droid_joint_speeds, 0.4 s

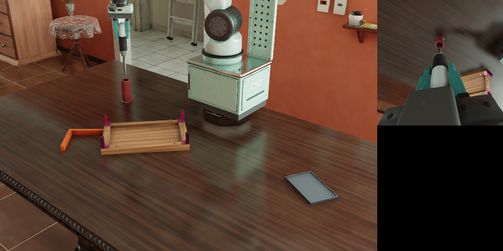R joints 74 19 9 113 -4 48 77, 165 -417 299, 0 0 -100, -64 77 0, 32. Camera 1365 983 815, -67 -58 -46, -65 76 0

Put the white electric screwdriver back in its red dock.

[-0.05, 0.22, -0.06, 0.11, -0.04, -0.32, 0.03, 1.00]
